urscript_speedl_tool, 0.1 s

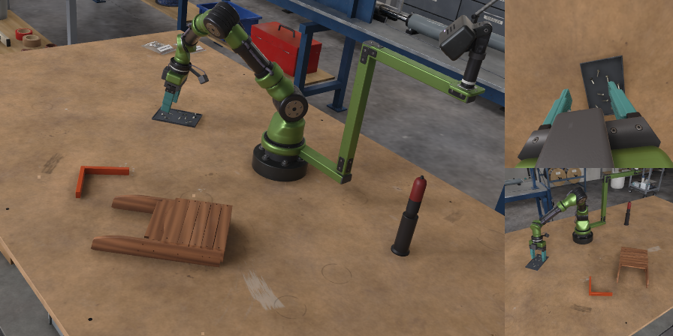R -172 870 1839, -20 98 4, 19 -1 98, 71. Camera 1696, 6 51 86, 99 -11 0

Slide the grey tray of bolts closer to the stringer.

speedl(in_tool([-0.012, -0.020, 0.028, -0.03, -0.08, -0.01]), a=5)
rq_move(172)
